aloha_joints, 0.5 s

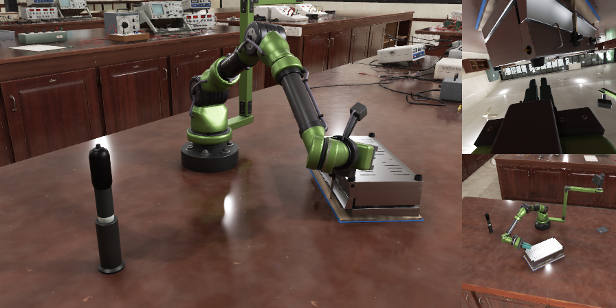R joints 20 54 -10 75 21 130 -4, 474 -25 147, 2 96 -26, -100 2 -1, 10. Camera 790 -906 479, -58 74 -35, 79 62 0
[0.358, 0.944, -0.176, 1.311, 0.362, 2.273, -0.073, 0.10]

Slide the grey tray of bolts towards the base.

[0.100, 0.925, -0.161, 1.168, 0.248, 2.200, 0.067, 0.11]
